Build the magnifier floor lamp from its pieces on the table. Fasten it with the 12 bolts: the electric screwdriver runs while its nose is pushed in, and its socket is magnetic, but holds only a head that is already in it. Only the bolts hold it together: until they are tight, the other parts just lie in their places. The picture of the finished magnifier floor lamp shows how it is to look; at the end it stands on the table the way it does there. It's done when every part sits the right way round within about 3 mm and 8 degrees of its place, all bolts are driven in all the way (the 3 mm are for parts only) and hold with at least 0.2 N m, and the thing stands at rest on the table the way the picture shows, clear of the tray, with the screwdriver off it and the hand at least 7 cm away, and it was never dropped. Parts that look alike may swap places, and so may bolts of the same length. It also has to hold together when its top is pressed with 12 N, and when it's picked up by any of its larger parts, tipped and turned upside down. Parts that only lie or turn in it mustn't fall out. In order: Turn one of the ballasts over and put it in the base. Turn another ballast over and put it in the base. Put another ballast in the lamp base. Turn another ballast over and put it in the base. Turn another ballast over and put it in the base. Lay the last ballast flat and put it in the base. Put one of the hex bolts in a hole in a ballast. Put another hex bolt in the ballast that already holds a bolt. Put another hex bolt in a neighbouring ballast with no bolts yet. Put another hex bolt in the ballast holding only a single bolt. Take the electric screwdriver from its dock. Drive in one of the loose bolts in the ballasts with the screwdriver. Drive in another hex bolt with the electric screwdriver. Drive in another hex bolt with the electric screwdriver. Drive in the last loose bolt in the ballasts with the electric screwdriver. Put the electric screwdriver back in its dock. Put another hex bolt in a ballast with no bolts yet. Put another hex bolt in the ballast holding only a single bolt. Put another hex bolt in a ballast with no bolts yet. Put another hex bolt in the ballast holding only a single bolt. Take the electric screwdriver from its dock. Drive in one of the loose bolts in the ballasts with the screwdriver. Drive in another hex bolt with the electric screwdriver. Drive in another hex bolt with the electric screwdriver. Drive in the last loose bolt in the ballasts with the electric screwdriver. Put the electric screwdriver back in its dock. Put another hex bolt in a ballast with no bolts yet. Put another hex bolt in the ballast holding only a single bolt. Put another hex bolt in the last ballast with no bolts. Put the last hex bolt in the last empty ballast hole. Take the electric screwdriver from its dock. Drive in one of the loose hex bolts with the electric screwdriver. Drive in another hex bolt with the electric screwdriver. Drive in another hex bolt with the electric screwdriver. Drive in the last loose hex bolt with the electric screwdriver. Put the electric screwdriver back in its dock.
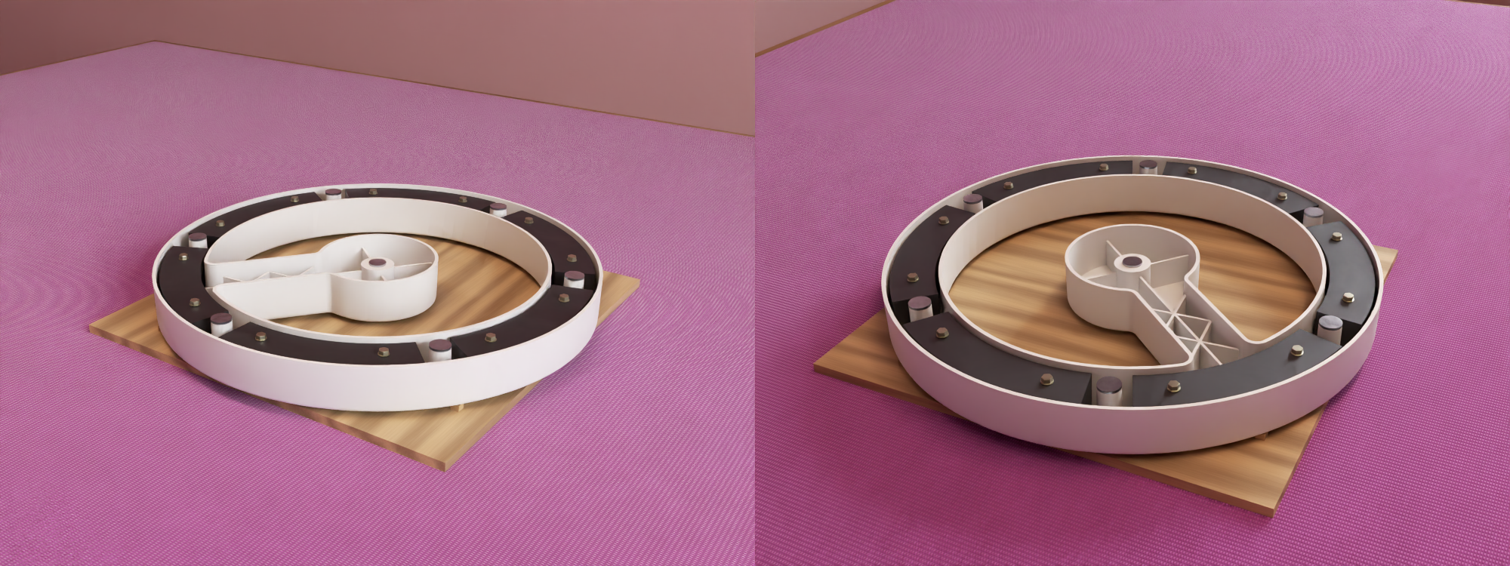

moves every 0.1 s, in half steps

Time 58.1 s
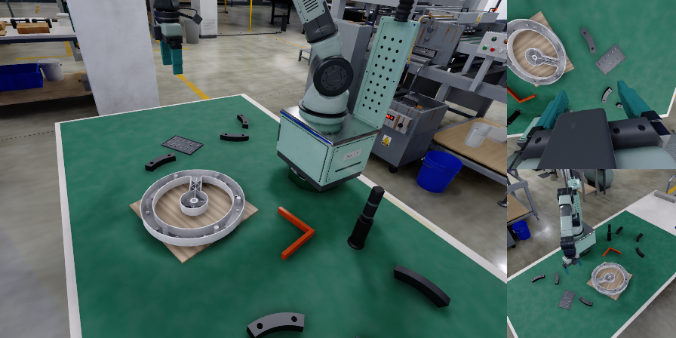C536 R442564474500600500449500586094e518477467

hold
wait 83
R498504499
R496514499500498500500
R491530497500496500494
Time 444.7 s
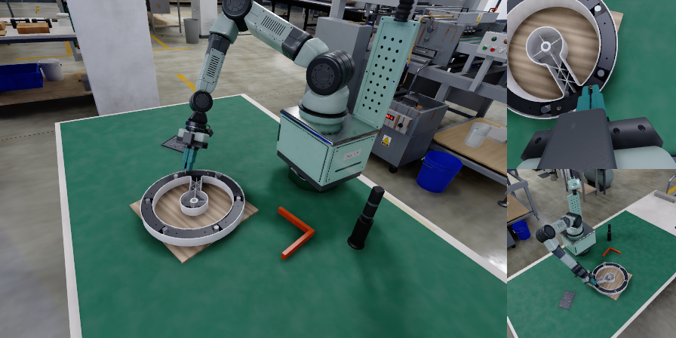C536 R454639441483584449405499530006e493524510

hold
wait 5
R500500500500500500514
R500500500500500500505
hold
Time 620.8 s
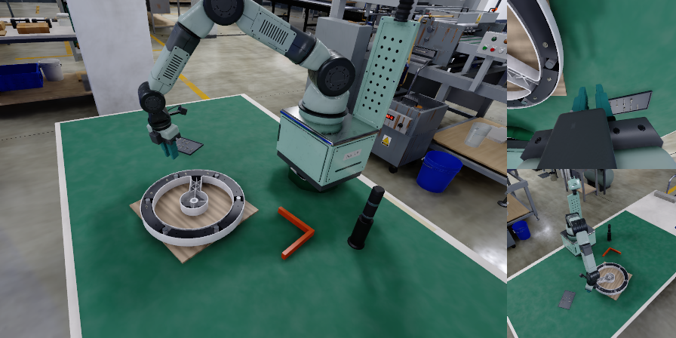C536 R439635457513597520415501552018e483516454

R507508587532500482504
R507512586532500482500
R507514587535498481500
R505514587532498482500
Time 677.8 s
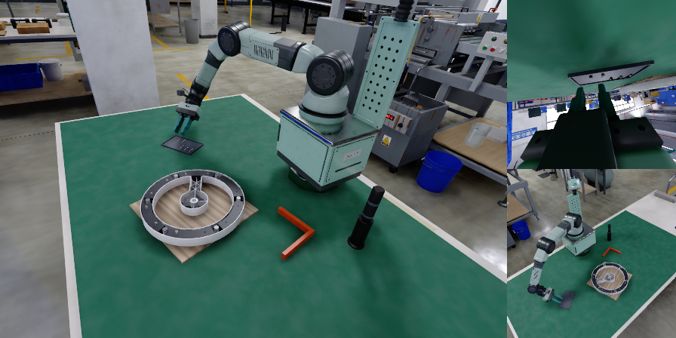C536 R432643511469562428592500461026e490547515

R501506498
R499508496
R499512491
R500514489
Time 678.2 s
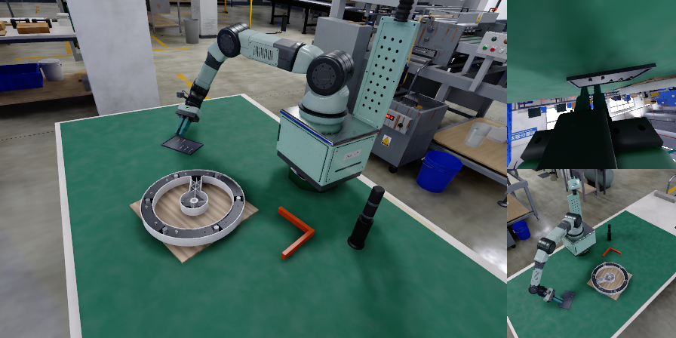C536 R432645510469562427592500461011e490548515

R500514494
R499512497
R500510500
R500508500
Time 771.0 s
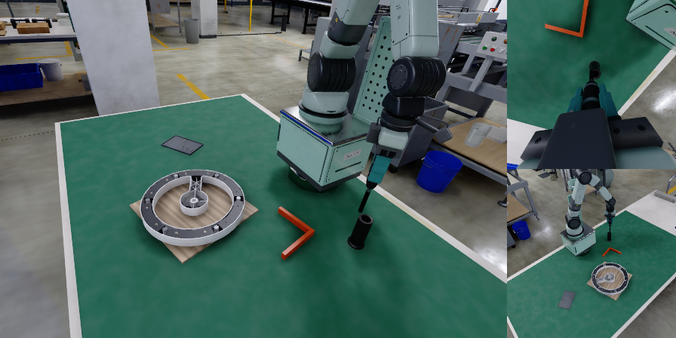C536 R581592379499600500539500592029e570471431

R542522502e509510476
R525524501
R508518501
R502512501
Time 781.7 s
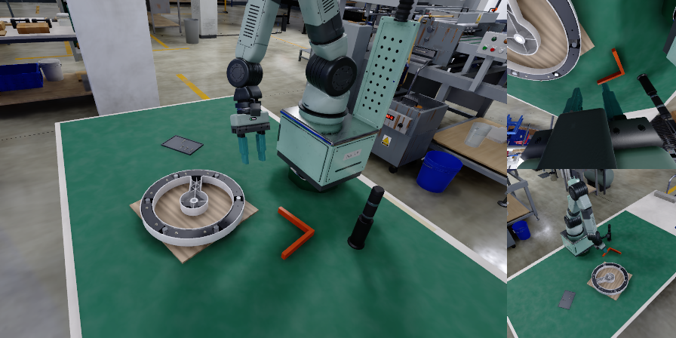C536 R507606409515591461593500536039e526475446

R417526559487526495500
R419530560486524497500
R421532565488524498497
R425530566488522498500
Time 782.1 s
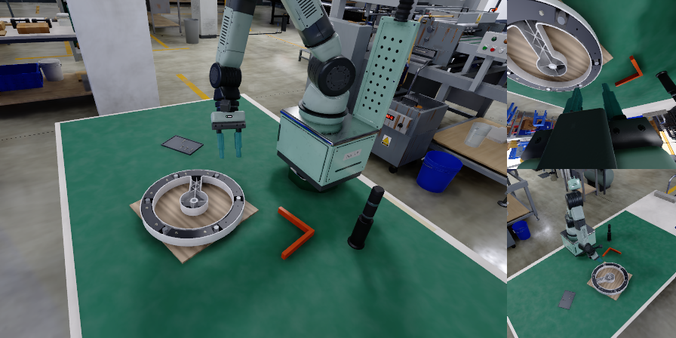C536 R490612423510586451598500519039e511483455

R424532570488524498496
R425532571487524500500
R432532571489524500500
R432532575489524500500
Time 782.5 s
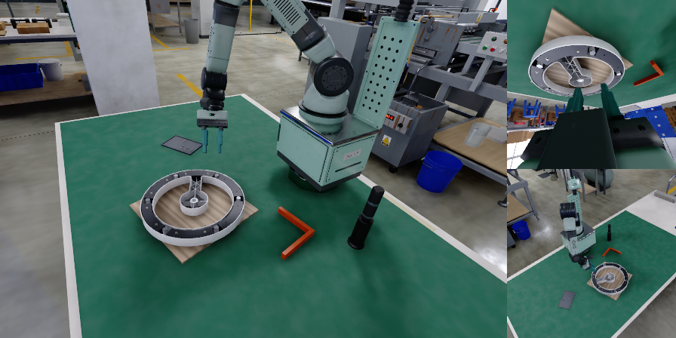C536 R475619438501582442600500501035e500492467

R437532575487522502497
R437534579487524502500
R442532579489524502500
R444534584489524502500
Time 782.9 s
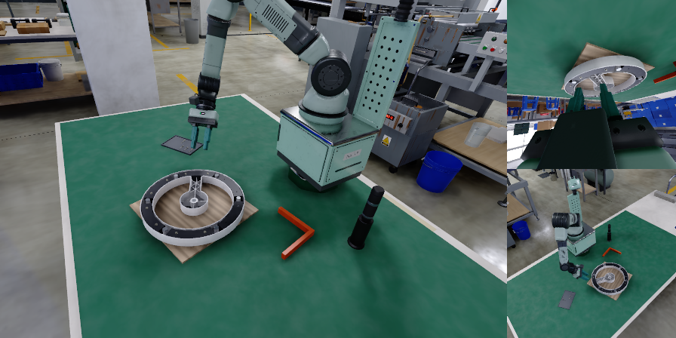C536 R462626456490576435599500484032e492503480

R446534585489524502497
R450536584488522504507
R452538587488524504500
R456538586488524504500
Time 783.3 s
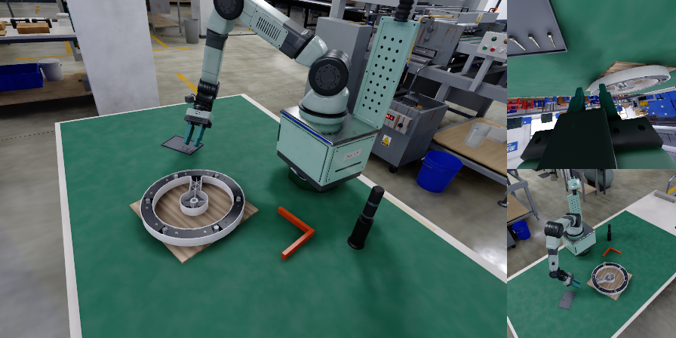C536 R451634474477569432595500467029e489516494

R458538591488524504500
R464536583490522505500
R470532572492518505503
R478524554494514504500
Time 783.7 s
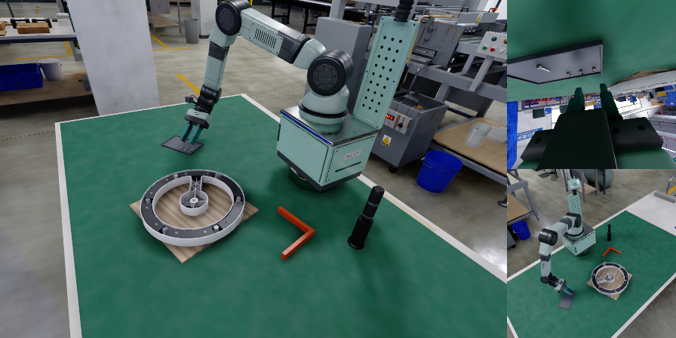C536 R444641491465563431589500454032e489529507

R487516536497510503494
R493510519
hold
hold
hold
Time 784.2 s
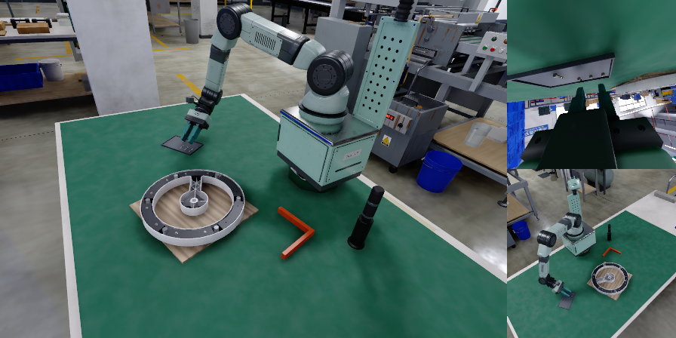C536 R443643494462562431587500452026e490532510

hold
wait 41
R500500500500500500485
R500502500
R499506497
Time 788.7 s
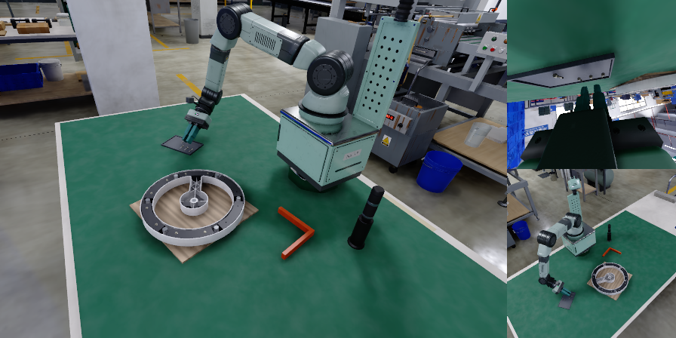C536 R443643494462562431587500452011e490532510

R498512493
R499516491
R500516494
R499512496
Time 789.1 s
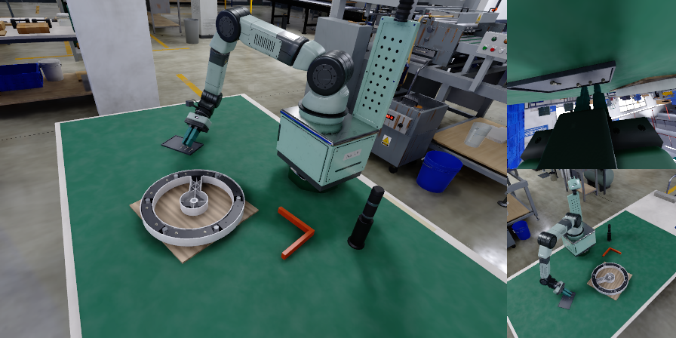C536 R443646493462562431587500452011e489535510

R499510497
R501510498
R503508499
R500504500
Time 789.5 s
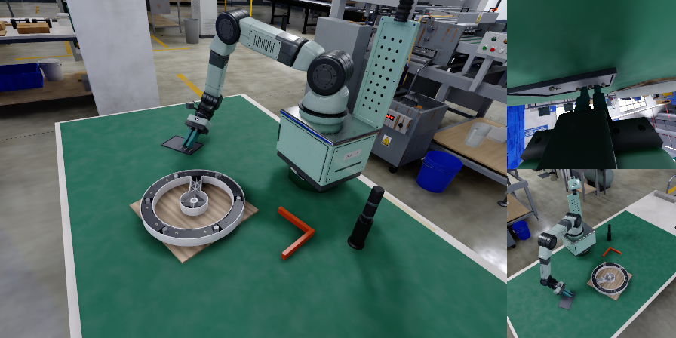C536 R443648492462562431587500452011e489536510

R500502500
hold
R500500500500500500489
hold
hold
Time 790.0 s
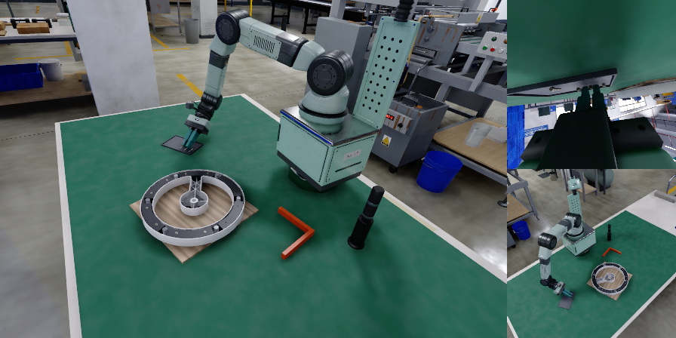C536 R443648492462562431587500452007e489537510

hold
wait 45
R500498500
R501492498
R506484489503500497500
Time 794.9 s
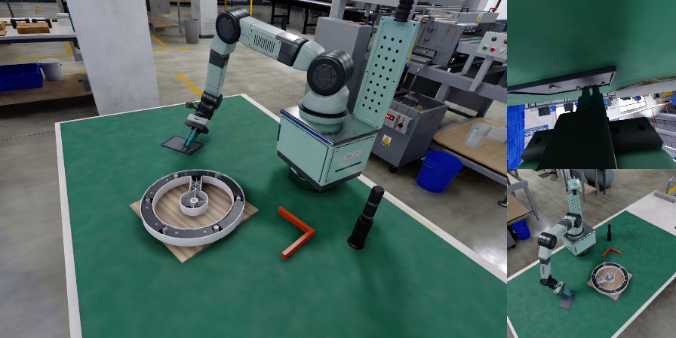C536 R443647492462562432587500451006e489536510

R511478474508498495500
R520476456513496492500
R529474436521494489500
R534476423526492486500
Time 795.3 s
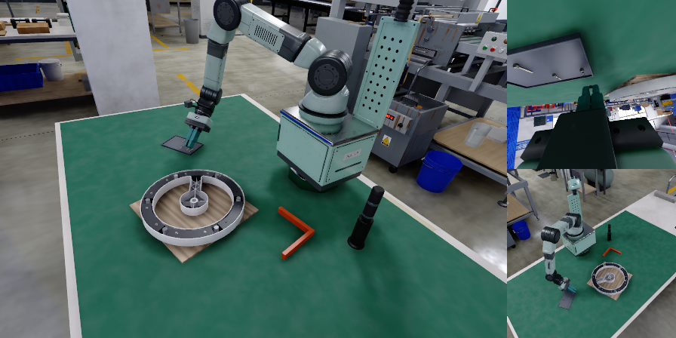C536 R448642481468573439589500454006e488524502

R539480416529490485500
R543482409531490484500
R543482409531492484500
R543482409531492484500
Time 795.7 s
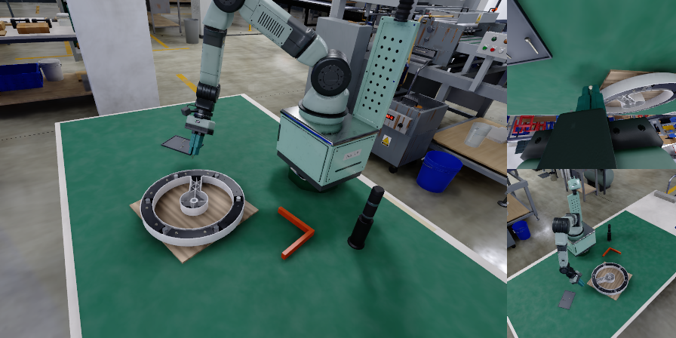C536 R457638462481587455592499460006e488509481

R542484409533490486500
R542486409533490486500
R542490409533492486500
R543492411534492487500
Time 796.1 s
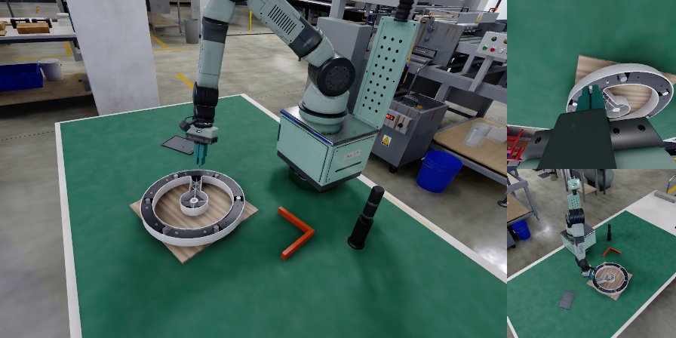C536 R465635443493597477594499466006e493500456

R542492407534492487500e554492328
R542494407534492487500e568506325
R539498410534492489500e579520335
R543500405536492490500e591534342
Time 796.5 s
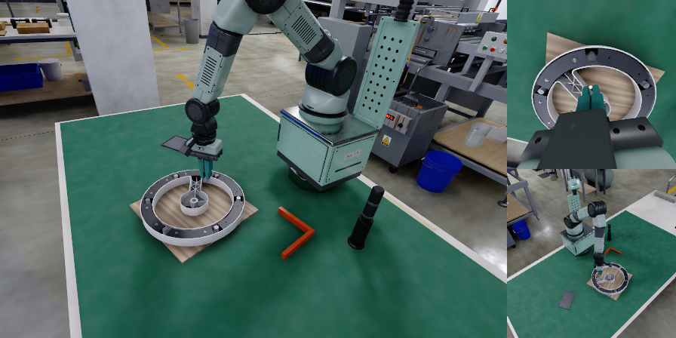C536 R474634423502600502596499472006e506501420

R542500407536492490500
R544502407536492490500
R545504406535492491500
R542504407535492491500
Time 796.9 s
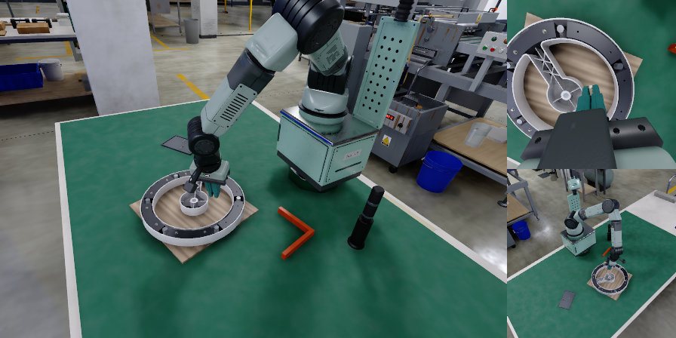C536 R483634403508596528597499477006e527513392

R539506410535492491500
R536506417532492493500
R533508427527494495500
R523506447520496497500
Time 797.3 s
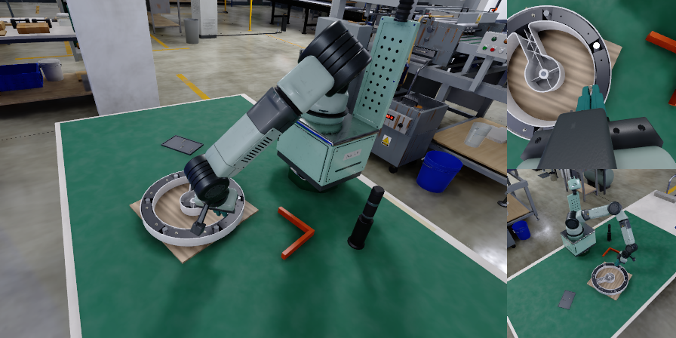C536 R490635386510587549598499482006e540528380

R517506464514496497500
R509502482507498498500
R505502493
hold
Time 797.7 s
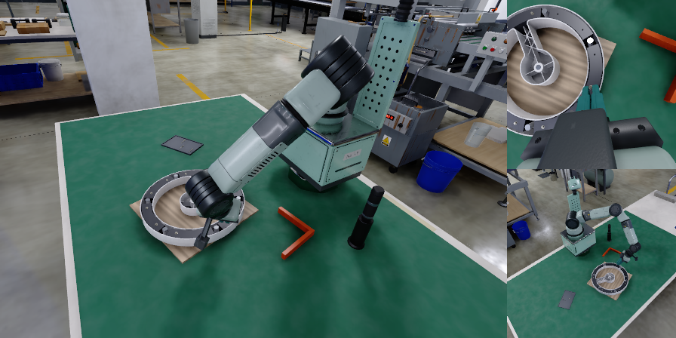C536 R492636383510584553599499483006e542533377

hold
R500500500
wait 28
R500502500
R498504499
R498506499
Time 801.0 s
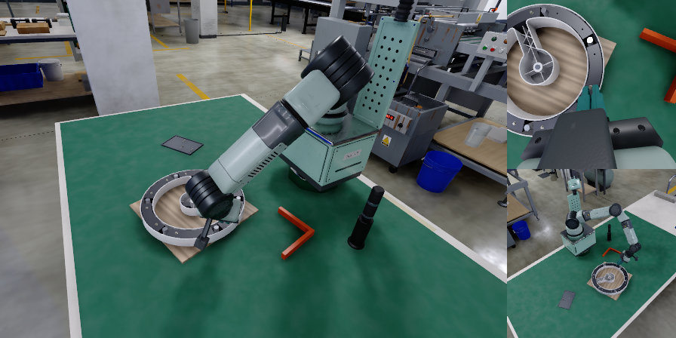C536 R492636383510584553599499483006e542533377

R500508500
R500510500
R497508501
R497506501
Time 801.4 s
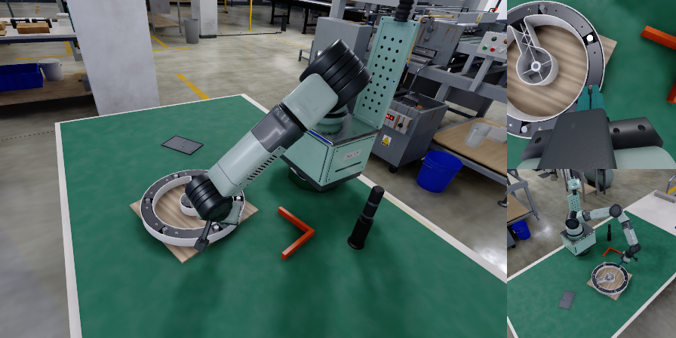C536 R491638383510584553599499483006e541535377

R500506500
R501506498
R500506500
R500504500
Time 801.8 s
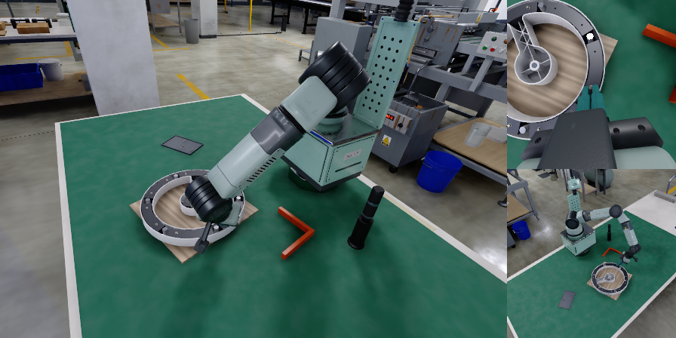C536 R491639383510584553599499483006e541536377

hold
R500502500
hold
hold
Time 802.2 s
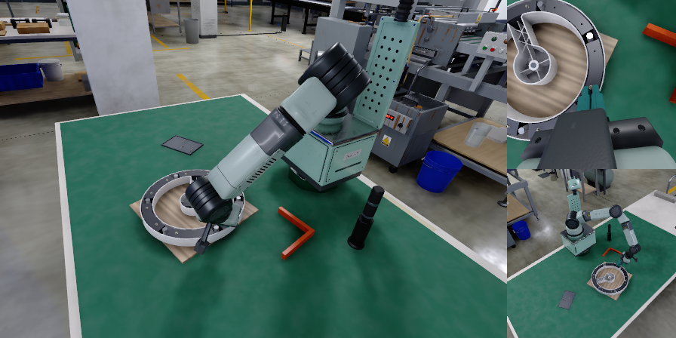C536 R491639383510584553599499483006e541536377

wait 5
R500500500500500500515
R500500500500500500505
hold
hold
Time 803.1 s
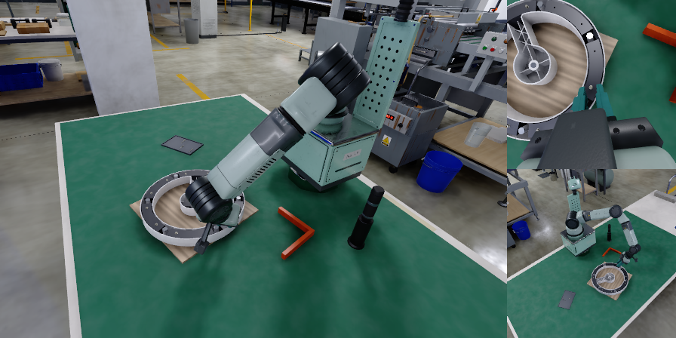C536 R491639383510584553599499483013e541536377

hold
hold
hold
hold
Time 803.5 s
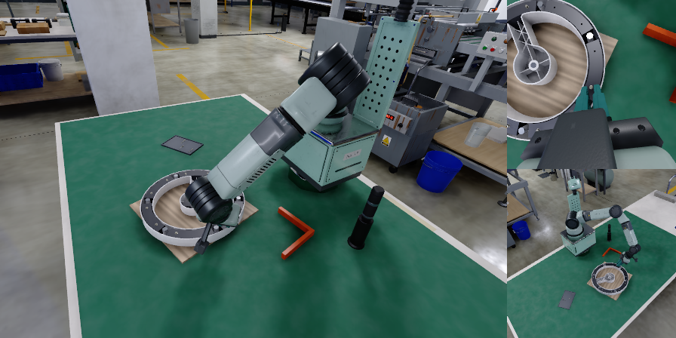C536 R491639383510584553599499483011e541536377

hold
hold
hold
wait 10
R500498500
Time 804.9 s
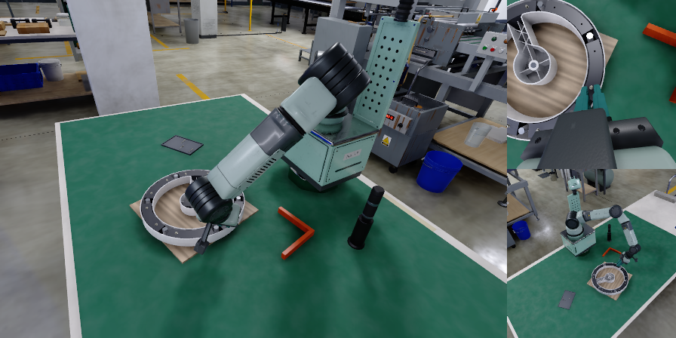C536 R491639383510584553599499483011e541536377

R499496502
R495492507497500501504
R491488518493502502500
R485484535487504502500
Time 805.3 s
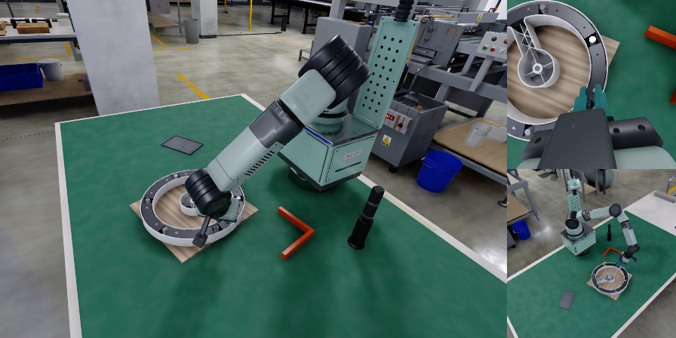C536 R490637386510586550598499482015e541533378

R477486553480504503500
R469486568475504506500
R463488580470506506500
R461490584470508506500
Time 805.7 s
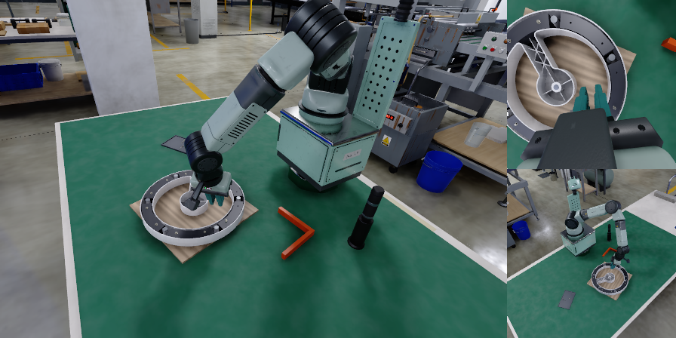C536 R483635401508594532598499479015e533519386

R459492585470508506500
R459494585469506508505
R458496587467506509500
R457498589467508509503
